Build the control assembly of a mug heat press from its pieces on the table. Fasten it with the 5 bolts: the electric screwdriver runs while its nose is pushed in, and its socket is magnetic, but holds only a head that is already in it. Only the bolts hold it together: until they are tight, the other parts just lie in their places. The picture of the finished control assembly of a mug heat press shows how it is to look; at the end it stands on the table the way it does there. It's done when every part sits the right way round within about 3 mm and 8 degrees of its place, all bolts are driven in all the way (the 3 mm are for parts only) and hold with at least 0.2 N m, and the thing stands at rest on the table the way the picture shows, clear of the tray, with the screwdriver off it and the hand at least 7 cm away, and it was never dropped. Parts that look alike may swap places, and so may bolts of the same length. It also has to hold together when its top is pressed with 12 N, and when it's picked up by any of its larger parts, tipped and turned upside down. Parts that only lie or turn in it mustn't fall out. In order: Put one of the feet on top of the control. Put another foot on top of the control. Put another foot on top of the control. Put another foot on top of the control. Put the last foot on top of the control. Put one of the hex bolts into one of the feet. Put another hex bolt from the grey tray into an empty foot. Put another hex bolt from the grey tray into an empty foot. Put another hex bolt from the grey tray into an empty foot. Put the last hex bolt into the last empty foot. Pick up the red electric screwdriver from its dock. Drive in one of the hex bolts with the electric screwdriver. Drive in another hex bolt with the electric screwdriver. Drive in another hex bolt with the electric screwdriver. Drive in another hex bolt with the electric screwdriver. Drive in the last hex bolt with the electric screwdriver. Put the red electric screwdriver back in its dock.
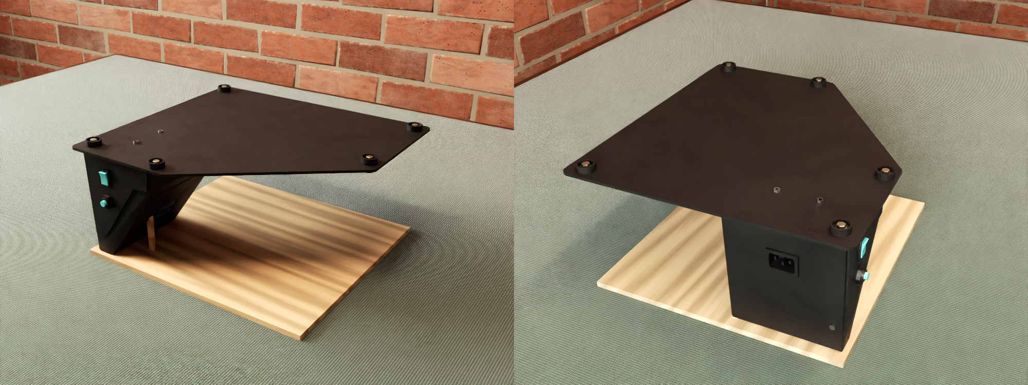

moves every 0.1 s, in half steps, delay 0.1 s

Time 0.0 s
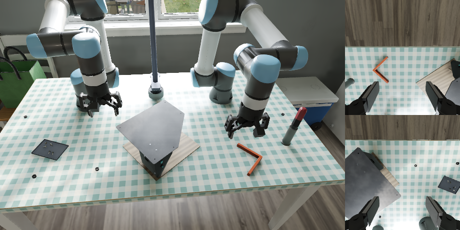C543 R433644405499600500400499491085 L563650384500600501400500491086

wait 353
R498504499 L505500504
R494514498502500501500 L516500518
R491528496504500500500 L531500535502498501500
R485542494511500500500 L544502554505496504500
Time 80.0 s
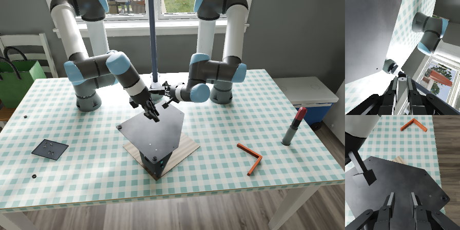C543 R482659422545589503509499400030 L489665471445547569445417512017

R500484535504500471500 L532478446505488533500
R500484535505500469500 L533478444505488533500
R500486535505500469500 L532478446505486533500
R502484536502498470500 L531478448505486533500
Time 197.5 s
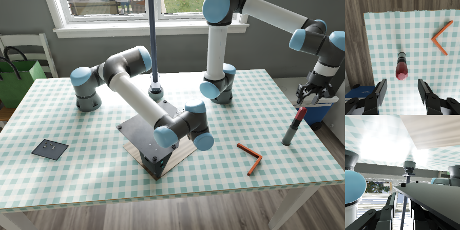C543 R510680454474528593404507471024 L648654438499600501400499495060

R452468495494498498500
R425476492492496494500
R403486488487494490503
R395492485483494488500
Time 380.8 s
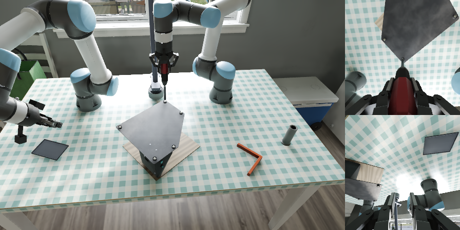C543 R386650400524582552409499542029 L489638476500600504400501497033

L500506500
L500506500
L500506500
L500506500
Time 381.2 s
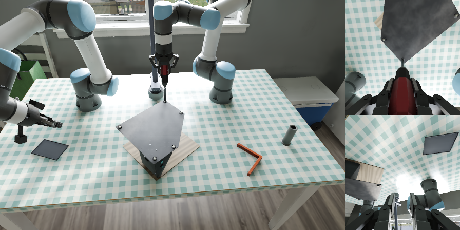C543 R386650400524582552409499542029 L489640476500600504400501497033

L500506500
L500504500
L500504500
hold
L500504500
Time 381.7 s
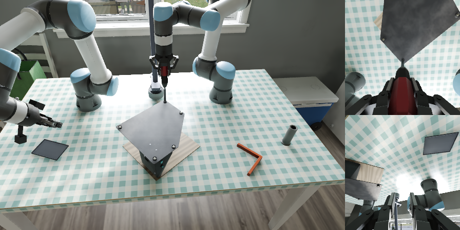C543 R386650400524582552409499542029 L489641476500600504400501497033

L500506500
hold
hold
hold
L500506500
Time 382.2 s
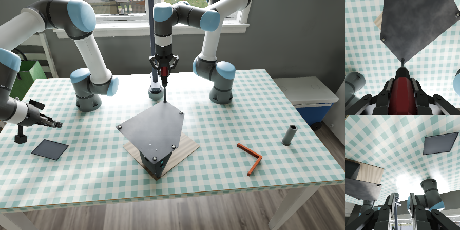C543 R386650400524582552409499542029 L489641476500600504400501497033

L501504503
L501502503497500501500
L500500504
L500502504498500499500
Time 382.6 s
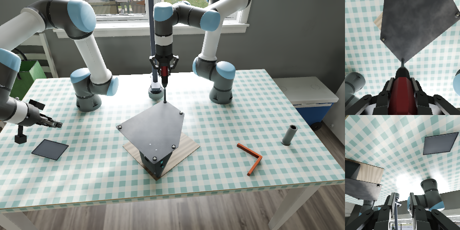C543 R386650400524582552409499542029 L489641476500600503400500497033

L500502504498500499500
L500502504497500501500
L500502504498500499500
L500502504498500499500
